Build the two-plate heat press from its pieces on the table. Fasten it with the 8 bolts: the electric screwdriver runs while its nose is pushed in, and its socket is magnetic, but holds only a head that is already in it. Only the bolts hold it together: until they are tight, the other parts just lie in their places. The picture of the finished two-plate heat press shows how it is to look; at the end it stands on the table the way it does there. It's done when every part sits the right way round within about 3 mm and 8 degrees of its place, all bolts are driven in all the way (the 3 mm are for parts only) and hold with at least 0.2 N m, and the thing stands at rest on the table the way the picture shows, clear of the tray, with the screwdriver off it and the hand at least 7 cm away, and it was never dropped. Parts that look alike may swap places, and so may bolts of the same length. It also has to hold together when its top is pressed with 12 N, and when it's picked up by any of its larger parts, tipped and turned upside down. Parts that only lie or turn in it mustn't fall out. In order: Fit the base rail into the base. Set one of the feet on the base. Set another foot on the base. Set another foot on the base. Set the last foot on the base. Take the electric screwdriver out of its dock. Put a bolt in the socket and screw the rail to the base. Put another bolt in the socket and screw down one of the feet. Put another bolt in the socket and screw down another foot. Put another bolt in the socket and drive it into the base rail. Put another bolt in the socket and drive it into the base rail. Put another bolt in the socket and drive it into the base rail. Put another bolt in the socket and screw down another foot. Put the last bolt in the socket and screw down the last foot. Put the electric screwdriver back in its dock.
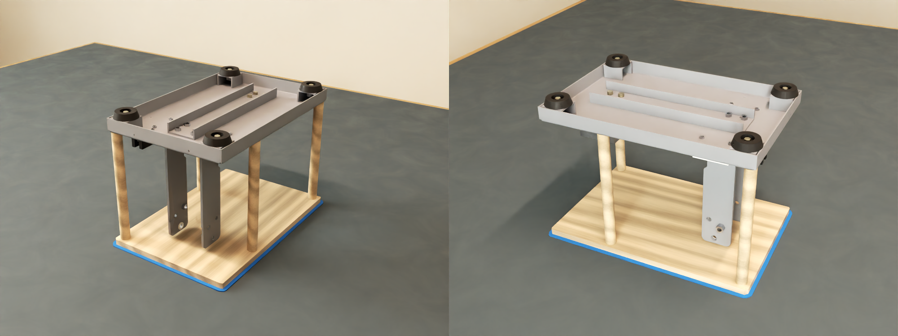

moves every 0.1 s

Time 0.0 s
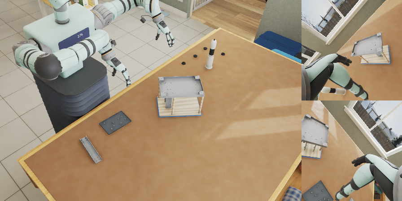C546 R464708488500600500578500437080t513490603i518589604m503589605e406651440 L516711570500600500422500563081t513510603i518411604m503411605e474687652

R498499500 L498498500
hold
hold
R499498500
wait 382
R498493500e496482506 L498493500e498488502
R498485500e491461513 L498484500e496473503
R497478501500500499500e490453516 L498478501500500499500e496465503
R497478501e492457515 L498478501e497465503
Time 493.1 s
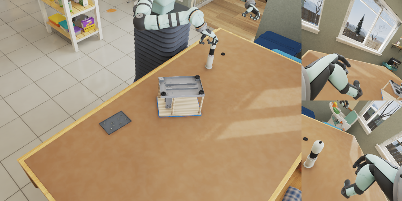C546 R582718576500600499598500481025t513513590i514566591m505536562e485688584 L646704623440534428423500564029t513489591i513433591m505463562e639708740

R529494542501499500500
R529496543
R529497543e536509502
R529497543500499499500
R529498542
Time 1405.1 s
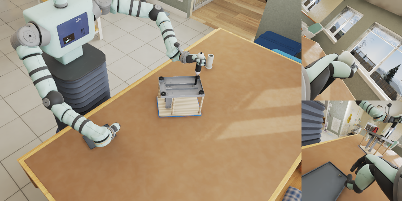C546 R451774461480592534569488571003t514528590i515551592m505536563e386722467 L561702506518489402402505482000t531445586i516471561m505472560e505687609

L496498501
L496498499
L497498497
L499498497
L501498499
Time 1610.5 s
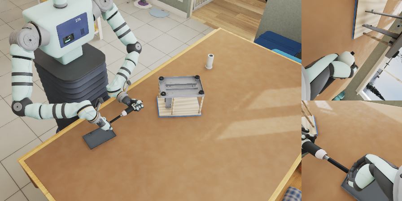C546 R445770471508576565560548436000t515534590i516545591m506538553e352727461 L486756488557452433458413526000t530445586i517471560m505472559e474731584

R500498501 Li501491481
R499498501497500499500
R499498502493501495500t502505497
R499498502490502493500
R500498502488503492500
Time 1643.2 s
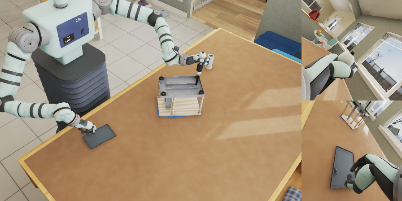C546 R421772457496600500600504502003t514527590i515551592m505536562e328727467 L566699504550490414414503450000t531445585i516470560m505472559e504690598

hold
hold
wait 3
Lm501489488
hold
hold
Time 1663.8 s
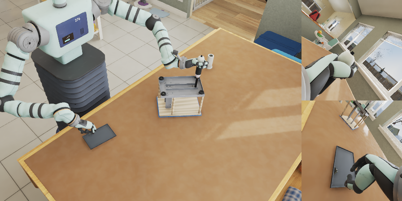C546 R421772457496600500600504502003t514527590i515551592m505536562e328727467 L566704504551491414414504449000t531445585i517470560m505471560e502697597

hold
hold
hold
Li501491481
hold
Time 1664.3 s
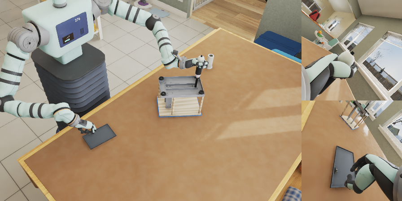C546 R421772457496600500600504502003t514527590i515551592m505536562e328727467 L566704504551491414414504449000t531445585i517470560m505471560e502697597

hold
hold
hold
hold
hold
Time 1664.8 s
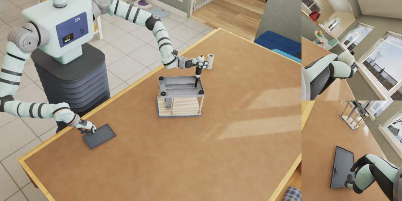C546 R421772457496600500600504502003t514527590i515551592m505536562e328727467 L566704504551491414414504449000t531445585i516470560m505471560e502697597

hold
hold
hold
hold
hold
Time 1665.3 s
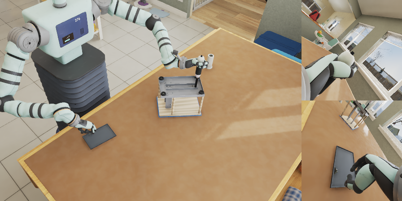C546 R421772457496600500600504502003t514527590i515551592m505536562e328727467 L566704504551491414414504449000t531445585i516470560m505471560e502697597

hold
hold
hold
L500505502
hold
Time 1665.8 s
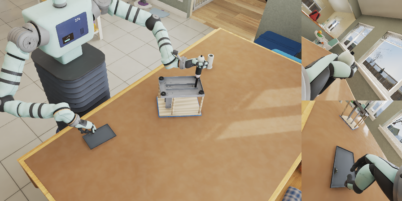C546 R421772457496600500600504502003t514527590i515551592m505536562e328727467 L566704504551491414414504449000t531445585i516470560m505471560e502697597

hold
hold
hold
Lm501489487
hold
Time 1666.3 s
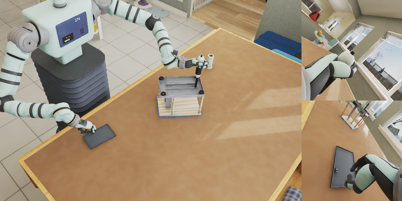C546 R421772457496600500600504502003t514527590i515551592m505536562e328727467 L566704504551491414414504449000t531445585i516470560m505471560e502697597

Le494516500
Lm500489487
L500504503498500499500
hold
hold
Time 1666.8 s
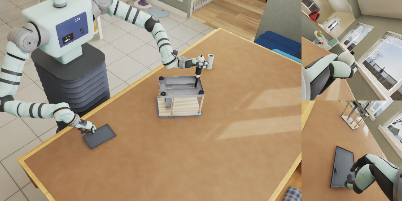C546 R421772457496600500600504502003t514527590i515551592m505536562e328727467 L565704504550491414414505449000t531445585i517470560m505471560e501700597

hold
L500505502m499489487
hold
hold
hold
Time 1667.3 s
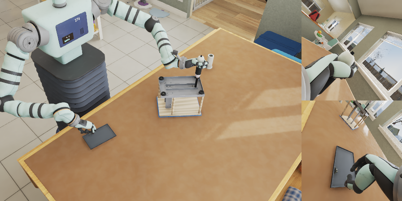C546 R421772457496600500600504502003t514527590i515551592m505536562e328727467 L565704504550491414414505449000t531445585i517470560m504471560e501700597

hold
hold
hold
hold
hold
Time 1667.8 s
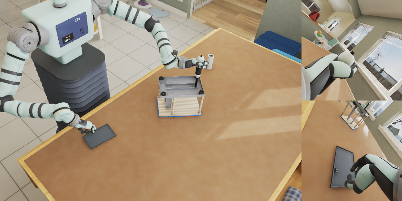C546 R421772457496600500600504502003t514527590i515551592m505536562e328727467 L565704504550491414414505449000t531445585i517470560m504471560e501700597

hold
hold
hold
hold
hold
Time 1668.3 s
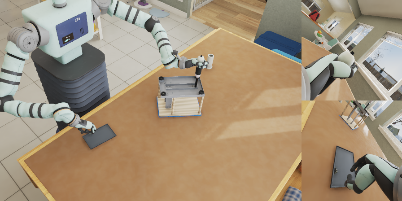C546 R421772457496600500600504502003t514527590i515551592m505536562e328727467 L565704504550491414414505449000t531445585i517470560m504471560e501700597

hold
hold
hold
hold
hold
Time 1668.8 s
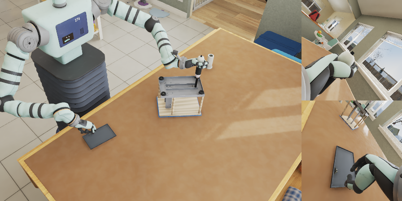C546 R421772457496600500600504502003t514527590i515551592m505536562e328727467 L565704504550491414414505449000t531445585i517470560m504471560e501700597

hold
L501506502
hold
hold
hold
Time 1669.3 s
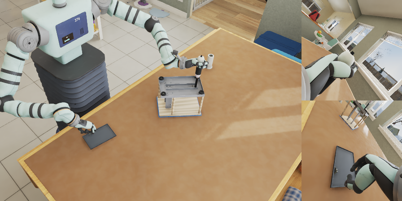C546 R421772457496600500600504502003t514527590i515551592m505536562e328727467 L565704504550491414414505449000t531445585i517470560m504471560e501700597

Lm500489486
Le494516500
hold
hold
L500505503
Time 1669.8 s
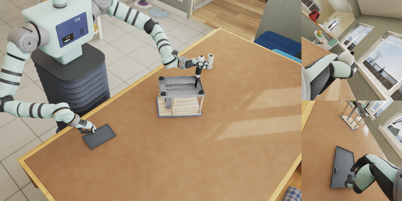C546 R421772457496600500600504502003t514527590i515551592m505536562e328727467 L566704504550491414414505449000t531445585i517470560m505472559e500703597

Lm500489487
hold
Li500491481
hold
hold
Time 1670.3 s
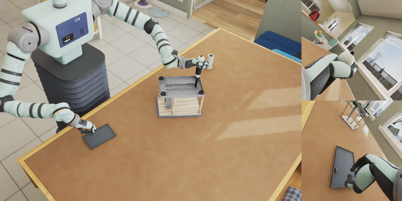C546 R421772457496600500600504502003t514527590i515551592m505536562e328727467 L565704504550491414414505449000t531445585i516470560m505472559e500703597

hold
hold
hold
Li501491481
hold
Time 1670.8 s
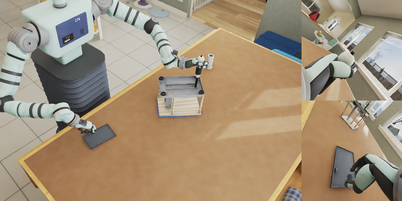C546 R421772457496600500600504502003t514527590i515551592m505536562e328727467 L565704504550491414414505449000t531445585i516470560m505472559e500703597

hold
hold
hold
hold
hold
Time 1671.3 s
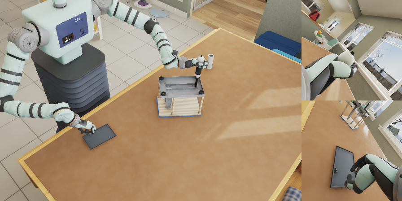C546 R421772457496600500600504502003t514527590i515551592m505536562e328727467 L565704504550491414414505449000t531445585i516470560m505472559e500703597

hold
hold
hold
Li502492481
L500503502
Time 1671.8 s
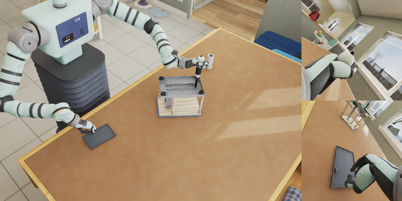C546 R421772457496600500600504502003t514527590i515551592m505536562e328727467 L565704504550491414414505449000t531445585i517470560m505472559e500703597

L500501502
L500498502
L500495502
L499494502
L499494502
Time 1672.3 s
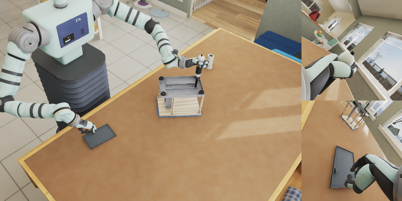C546 R421772457496600500600504502003t514527590i515551592m505536562e328727467 L566703504550490414414504449000t531445585i517470560m505472559e500702598

L499494502m500489488
Li501491481
hold
hold
hold
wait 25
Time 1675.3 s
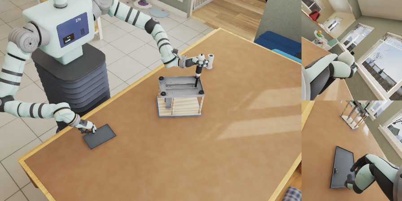C546 R421772457496600500600504502003t514527590i515551592m505536562e328727467 L566702505550489414414504449000t531445585i516470560m505471559e500702598

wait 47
Lm501488489
hold
hold
Lm500489488
hold
hold
hold
hold
hold
hold
hold
hold
hold
hold
Lm499489487
hold
hold
hold
hold
hold
hold
Lm501489487
hold
hold
hold
hold
hold
hold
hold
hold
hold
hold
hold
hold
Lm500489488
hold
hold
hold
hold
hold
hold
hold
hold
hold
hold
hold
hold
hold
hold
hold
hold
hold
hold
hold
hold
hold
hold
hold
hold
hold
hold
hold
hold
hold
hold
L499497502
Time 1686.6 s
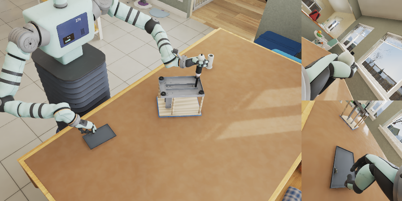C546 R421772457496600500600504502003t514527590i515551592m505536562e328727467 L566702505550489414414504449000t530445585i516470560m505471559e500702598

L499496503500500501500
L499496502
L498497500
L499498498
L500498498
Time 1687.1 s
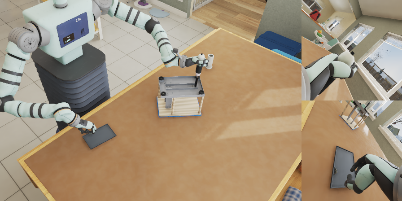C546 R421772457496600500600504502003t514527590i515551592m505536562e328727467 L566702504550489414414503449000t530445585i516470560m505471559e500702598

L501498501
L501498503i502492481
L500498504
L498497504
L496498502
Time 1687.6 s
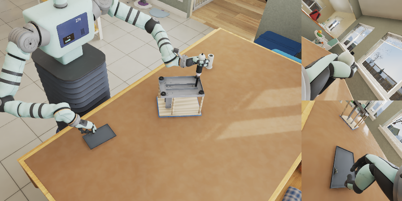C546 R421772457496600500600504502003t514527590i515551592m505536562e328727467 L566702505550489414414504449000t531445585i517470560m505471559e500702599

L496498499
L497498498
L500498498
L502498499
L502498501m499489487
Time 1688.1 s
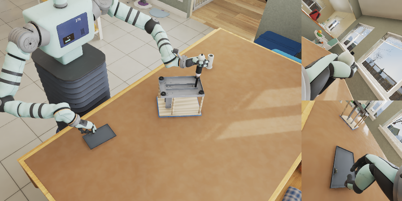C546 R421772457496600500600504502003t514527590i515551592m505536562e328727467 L566702504550489414414504449000t531445585i517470560m505472559e500702598

L501498504
L499498505
L497498503
L495498501
L496499499m500489487
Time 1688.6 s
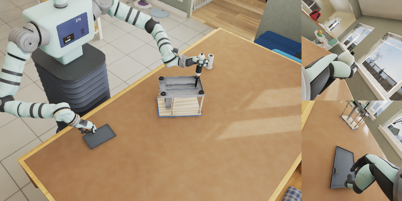C546 R421772457496600500600504502003t514527590i515551592m505536562e328727467 L566702505550489414414503449000t531445585i517470560m504472559e500702599

L499499497i501491481
L501498498m501489488
L503498500
L502498503
L500499505
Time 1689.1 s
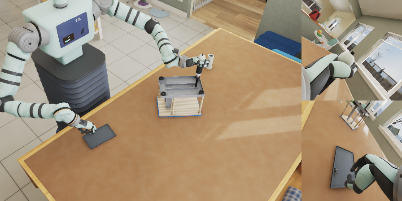C546 R421772457496600500600504502003t514527590i515551592m505536562e328727467 L566702504550490414414503449000t531445585i516470560m505472559e500702598

L498499504
L496497502
L496497500
L497498498
L499498498
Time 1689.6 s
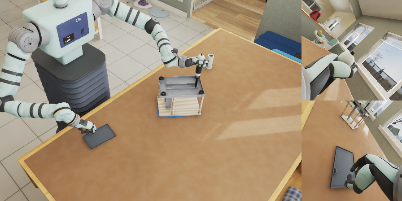C546 R421772457496600500600504502003t514527590i515551592m505536562e328727467 L566702505550489414414504449000t531445585i516470560m505471559e500703598

L502498499
L501498501
L499498503
L498498503
hold
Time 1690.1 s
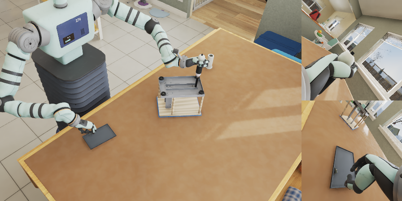C546 R421772457496600500600504502003t514527590i515551592m505536562e328727467 L566702505550489414414504449000t531445585i516470560m505471559e500703598

L499498501
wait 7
L499499501
L499501501
L499503501
L499504501
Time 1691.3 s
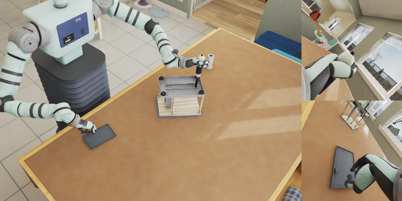C546 R421772457496600500600504502003t514527590i515551592m505536562e328727467 L566703505550489414414504449000t531445585i516470560m505471559e500703598

L499505501
hold
hold
Lm499489487
hold
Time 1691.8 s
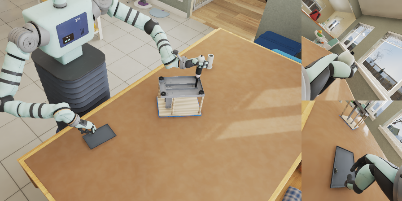C546 R421772457496600500600504502003t514527590i515551592m505536562e328727467 L566704505551490414414504449000t531445585i517470560m505471560e499703598

L499502501e495510498
L499503501
L500504502m500489487
L500503502
hold
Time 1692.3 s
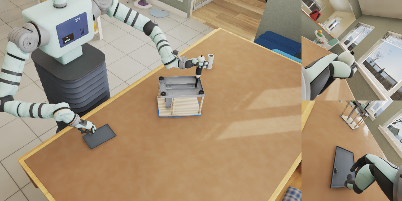C546 R421772457496600500600504502003t514527590i515551592m505536562e328727467 L566705505550490414414504449000t531445585i516470560m504471559e498705597

hold
L500503502
hold
L499503502
hold
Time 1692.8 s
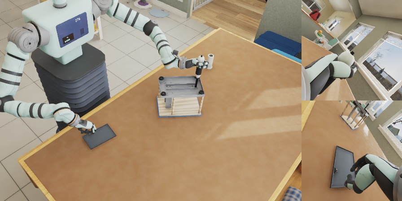C546 R421772457496600500600504502003t514527590i515551592m505536562e328727467 L566705505551490414414504449000t531445585i516470560m504471559e498706597

L500504501
Lm501489487
hold
hold
hold
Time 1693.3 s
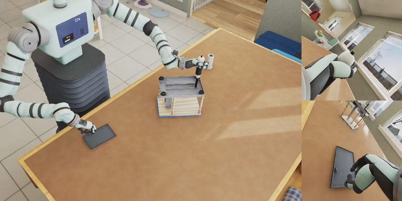C546 R421772457496600500600504502003t514527590i515551592m505536562e328727467 L566705504550491414414504449000t531445585i517470560m505471560e498706597

Lm500489487
hold
hold
hold
hold
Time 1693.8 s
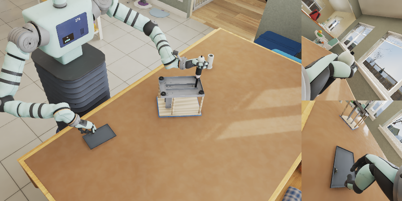C546 R421772457496600500600504502003t514527590i515551592m505536562e328727467 L566705504550491414414504449000t531445585i517470560m505471559e498706597

L499504502
hold
Lm499489487
hold
hold
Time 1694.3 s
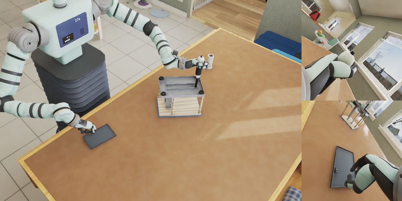C546 R421772457496600500600504502003t514527590i515551592m505536562e328727467 L566705505550491414414504449000t531445585i517470560m505471560e498706597

hold
L500503502
hold
L500503502
L500504502m500489487
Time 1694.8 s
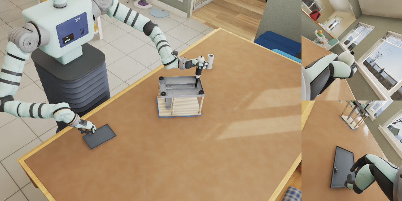C546 R421772457496600500600504502003t514527590i515551592m505536562e328727467 L566705505550490414414504449000t531445585i517470560m504471559e498706597

hold
hold
hold
hold
hold
